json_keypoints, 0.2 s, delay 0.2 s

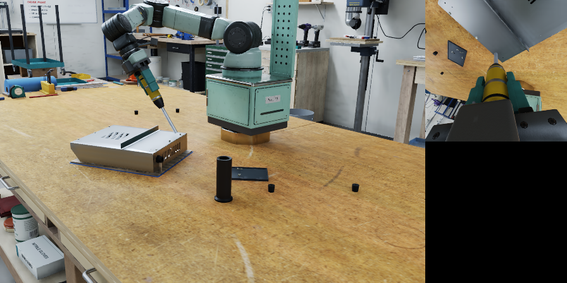R 380 -58 981, -30 41 -86, -13 -91 -38, 36. Camera 1094 1133 1217, -61 -74 -29, -78 63 1
{"arm": {"points": [416.3, -106.4, 1084.6, 383.5, -32.3, 991.8, 376.2, -83.1, 970.4]}}

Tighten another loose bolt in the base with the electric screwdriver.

{"arm": {"points": [414.7, -106.2, 1085.4, 380.8, -36.5, 991.0, 374.7, -78.5, 973.4]}}
